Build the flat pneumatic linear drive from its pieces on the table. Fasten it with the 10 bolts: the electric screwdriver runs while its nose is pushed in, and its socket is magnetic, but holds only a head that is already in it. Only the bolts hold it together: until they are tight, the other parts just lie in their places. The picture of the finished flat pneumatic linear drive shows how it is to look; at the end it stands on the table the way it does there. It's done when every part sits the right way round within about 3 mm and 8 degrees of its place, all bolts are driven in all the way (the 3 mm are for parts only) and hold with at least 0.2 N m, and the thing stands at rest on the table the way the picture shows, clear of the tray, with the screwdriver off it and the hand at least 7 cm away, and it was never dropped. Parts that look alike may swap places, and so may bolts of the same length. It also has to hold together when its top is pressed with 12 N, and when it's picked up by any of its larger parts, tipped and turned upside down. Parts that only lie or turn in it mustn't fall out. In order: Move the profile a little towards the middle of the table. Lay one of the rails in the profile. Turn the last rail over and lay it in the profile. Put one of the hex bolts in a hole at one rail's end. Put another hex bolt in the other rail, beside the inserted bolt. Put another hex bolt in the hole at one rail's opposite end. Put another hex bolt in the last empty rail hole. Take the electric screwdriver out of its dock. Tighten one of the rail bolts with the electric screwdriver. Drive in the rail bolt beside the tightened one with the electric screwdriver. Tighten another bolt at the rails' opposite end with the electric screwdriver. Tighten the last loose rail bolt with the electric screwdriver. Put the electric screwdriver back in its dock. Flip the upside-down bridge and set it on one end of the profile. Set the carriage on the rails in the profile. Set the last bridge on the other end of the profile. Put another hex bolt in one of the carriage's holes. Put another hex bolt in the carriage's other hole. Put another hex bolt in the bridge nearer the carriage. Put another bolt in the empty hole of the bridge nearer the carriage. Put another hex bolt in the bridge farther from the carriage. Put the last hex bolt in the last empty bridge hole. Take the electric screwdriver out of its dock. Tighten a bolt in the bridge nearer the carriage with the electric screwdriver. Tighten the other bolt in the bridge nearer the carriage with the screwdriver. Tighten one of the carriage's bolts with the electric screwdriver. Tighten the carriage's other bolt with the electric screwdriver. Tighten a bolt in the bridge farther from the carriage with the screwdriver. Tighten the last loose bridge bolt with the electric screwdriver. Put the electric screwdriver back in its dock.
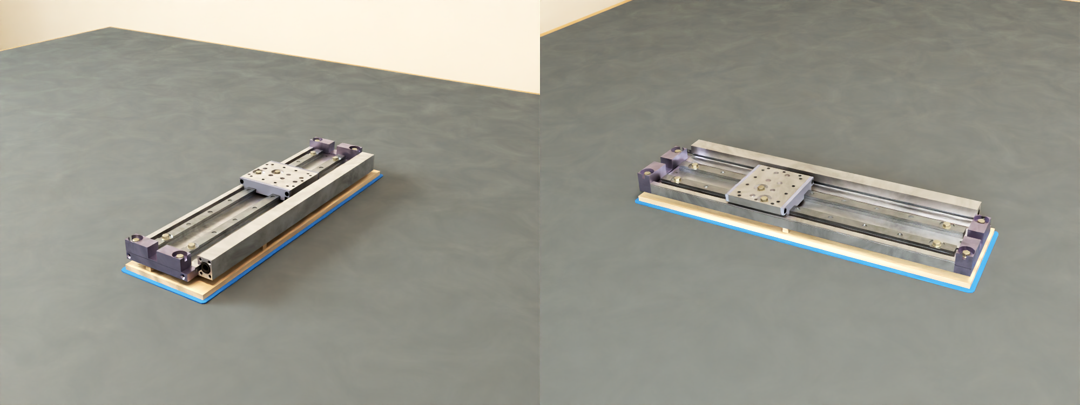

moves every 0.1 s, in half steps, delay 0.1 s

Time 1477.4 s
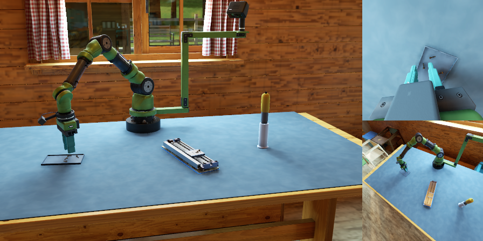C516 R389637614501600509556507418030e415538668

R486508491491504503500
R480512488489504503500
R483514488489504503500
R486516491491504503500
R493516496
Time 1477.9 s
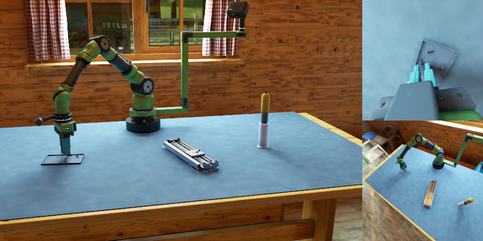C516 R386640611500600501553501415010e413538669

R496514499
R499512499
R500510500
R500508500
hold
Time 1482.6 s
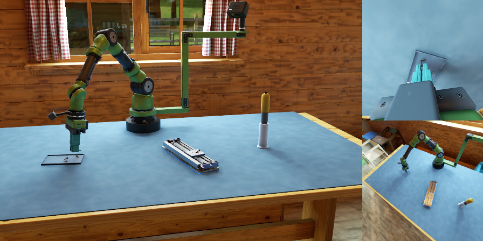C516 R397636610488599492555500417006e421531671

R589478483486494522500
R588480481483494522500
R589478480483496522500
R591476479483496522500
R591478481483496522500
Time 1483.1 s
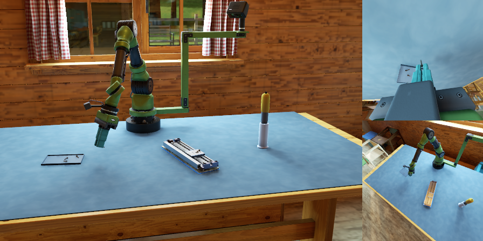C516 R422629606469592476560499420006e443522674

R592480483483496522500
R594484482483496522500
R595488480483496522500
R594492479483496522500
R592492480483496520500
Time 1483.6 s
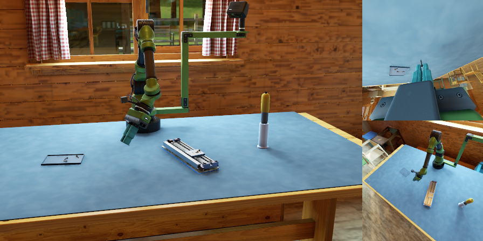C516 R448625601452578460564499423006e462521675

R591494481483494520500
R594498482483494520500
R595500480483496520500
R594498476483496520500
R591498473483496520500
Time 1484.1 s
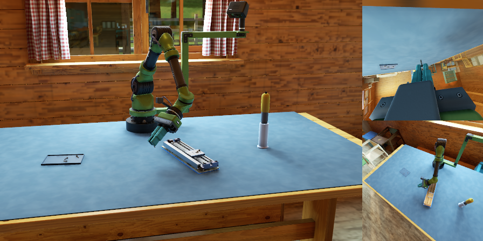C516 R474624597442560446567498426006e480528671

R589500474481496518500
R592500474483494517500
R595500472483494517500
R597504470483496517500
R598506469483496517500
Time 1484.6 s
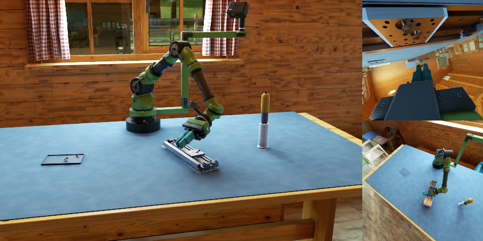C516 R500624590436540435570497429006e499543669

R594504473484496515500
R589504477484494515500
R584506477486494514500
R574510478487496513500
R551516484491498508500
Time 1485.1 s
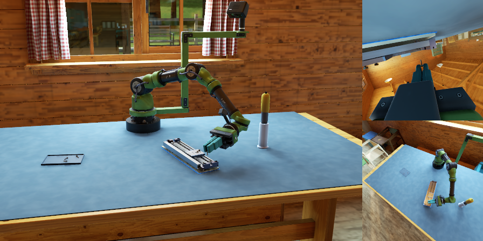C516 R525625584434520428573497432006e516567670

R530520491496498504500
R514512495
hold
hold
hold
hold
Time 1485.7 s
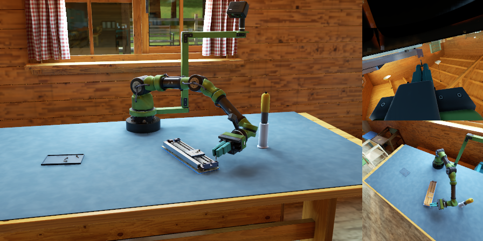C516 R531628582434516427574497433006e519580670

hold
R500500500499500501500
hold
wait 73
R500502500
R501504501
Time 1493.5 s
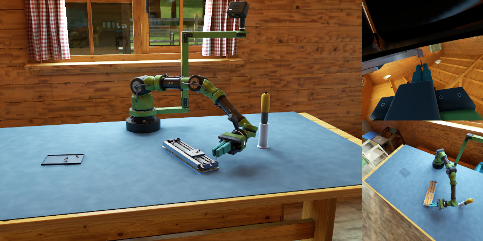C516 R531628582434515427574497433006e519580670

R503506500
R501508499499500501500
R499508499
R500506500
R500506500
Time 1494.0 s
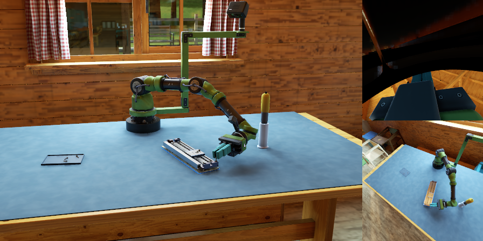C516 R531630582434514427574497433006e520583670

R500506500
R501506501
R501506501
hold
hold
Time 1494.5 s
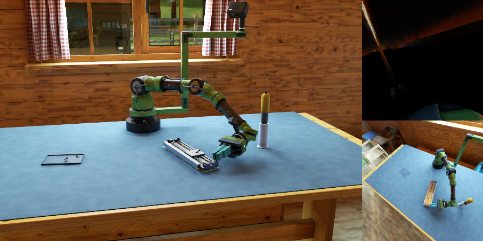C516 R531632582434514427574497433006e520584670

R500500500
hold
hold
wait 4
R500500500500500500514
R500500500500500500508
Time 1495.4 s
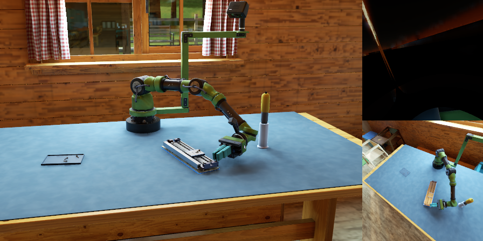C516 R531632582434514427574497433006e520584670

hold
hold
hold
hold
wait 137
R491486503501504499500
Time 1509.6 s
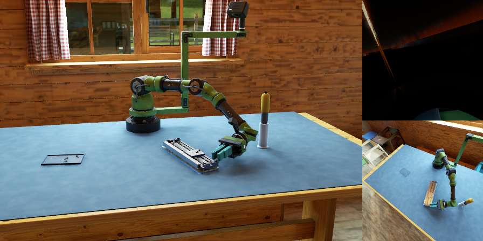C516 R531632582434514427574497433014e520584670

R479472507504510496516
R457472514507518493500
R437480522509528489500
R428488526510534487500
R428492526510534487500
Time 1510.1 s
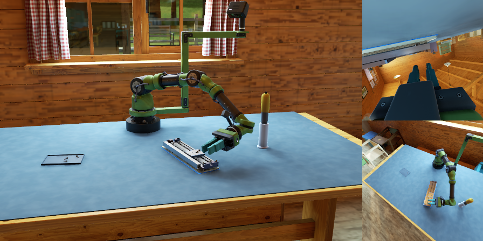C516 R520626586424523440561497421028e517575668

R428494526509534486500
R432494527507534485500
R433496526507534485500
R433498526506534486500
R435496525504534485500
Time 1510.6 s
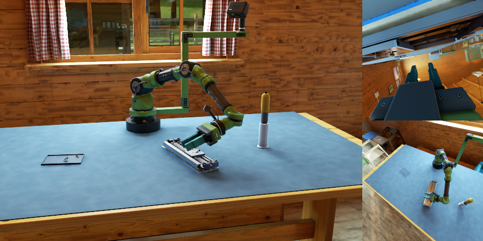C516 R501625592413538468533497406030e510564664

R437494525504534485500
R439494523503534483500e455468477
R440496522502534484500
R442494520500534483500
R443492519499534484500
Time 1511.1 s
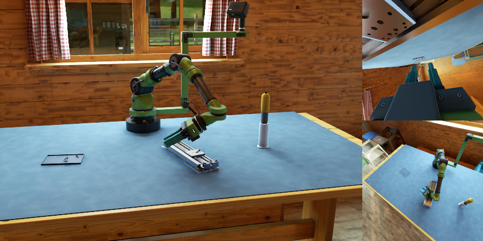C516 R483623598415552498501498400030e499555658

R443494519499534484500
R442500520497534483500
R443500519496532484500
R445498518496534484500
R447500515495534486500
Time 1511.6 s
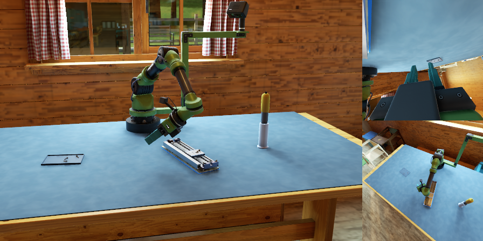C516 R467623603427565522469498405030e487548654

R449502513493532484500
R449502513492532486500
R449500511490534487500
R450502509490534487500
R450506509490534487500
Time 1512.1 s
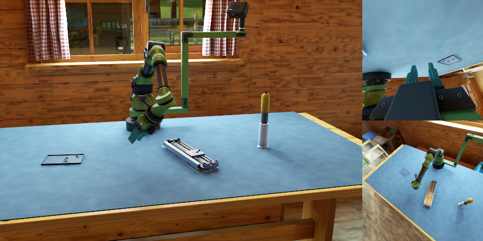C516 R454623606445575536443498418030e474543652

R450508509489534489500
R449508511489532489500
R452508511487532490500
R453506509486534491500
R453508509486534491500
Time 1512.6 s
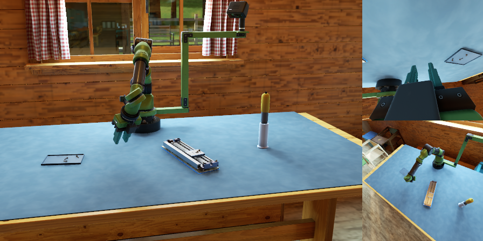C516 R439625609469585542418498443030e462539652

R452508508486532491500
R452508505485532493500
R453510504483534494500
R453512504485534496500
R453512504485532496500
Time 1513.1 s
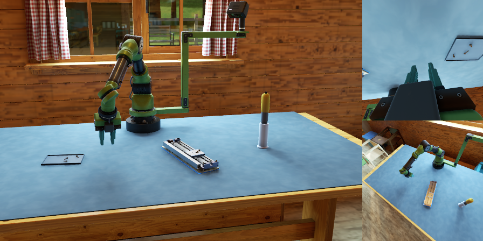C516 R426628610488593536404499472030e451536654

R453510504483532497500
R450508504483534500500
R449508502484534501500
R449510499484532501500
R449510499484532501500
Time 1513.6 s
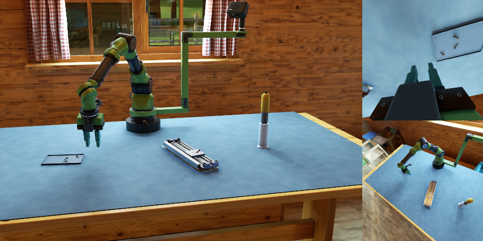C516 R413630610500597523400499504030e443535657

R449512499484534501500
R448512501483534503500
R443512502483532505500
R443512502484532507500
R446514502486530505500
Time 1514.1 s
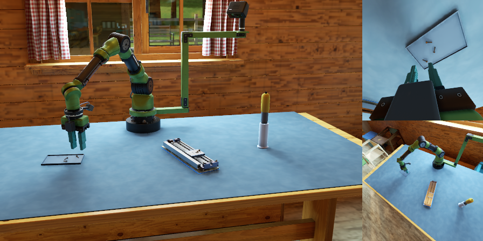C516 R398634610502600507406500535030e436535659

R456516501489524505500
R470516498493516504500
R487510498
R494504500499502501500
hold
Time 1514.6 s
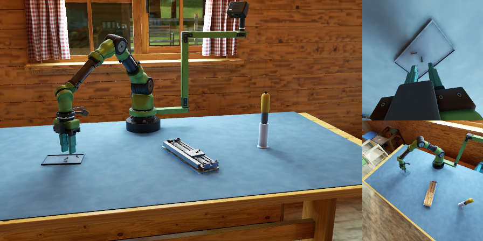C516 R389637610500600500413500550030e432537658

hold
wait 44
R501502499500502500481
R503506500500508500500
R503510500500512500500
R501512499501512499500
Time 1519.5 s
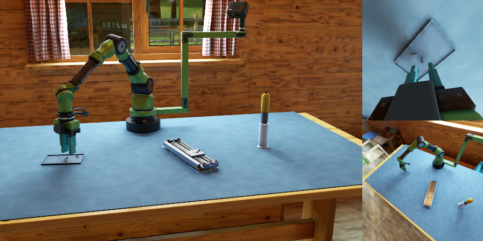C516 R389638610499600500415500552030e432537658

R500512497501508499500
R499512499500504500500
R500514500
R500514500
R501510499
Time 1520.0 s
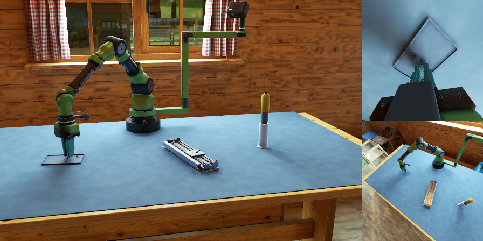C516 R390641609500600500418500557011e432539656

R501506499
R500506500
hold
R500500500500500500489
hold
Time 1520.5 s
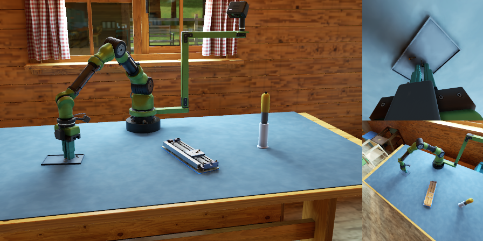C516 R390643609500600500418500557011e432540656

hold
hold
hold
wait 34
R506492500501502499500
R517474500504504496500
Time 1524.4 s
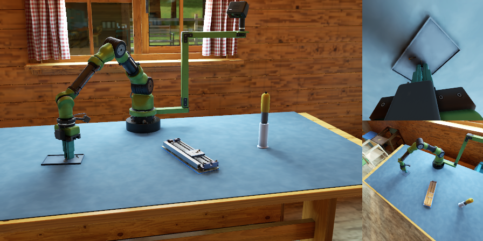C516 R390643609500600500418500558006e432540656

R538464499510508493500
R567464497517516486500
R584468494520520480500
R589472494522520479500
R591476493522520476500
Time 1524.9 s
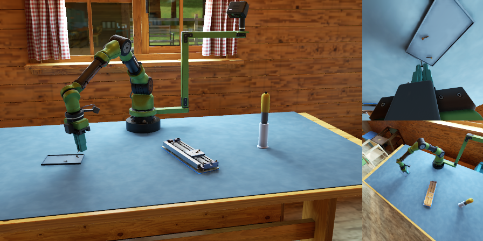C516 R406634609512598513426500568006e437538656

R593478490520522475500
R595478486519522476500
R596478484517520475500
R598480483516520473500
R596482479516522473500
